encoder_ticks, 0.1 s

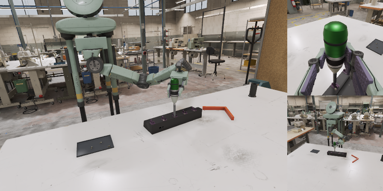R joints -79 62 54 81 67 74 55, 793 269 182, 67 -67 -32, -71 -70 0, 37. Torso joints 612. Base. Camera 1391 -131 429, -87 36 -34, 40 92 -6
1148,2758,2667,2970,2811,2892,2671,37,612,0,0,2048

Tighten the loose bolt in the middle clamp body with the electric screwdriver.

1148,2756,2668,2970,2811,2892,2673,20,612,0,0,2048
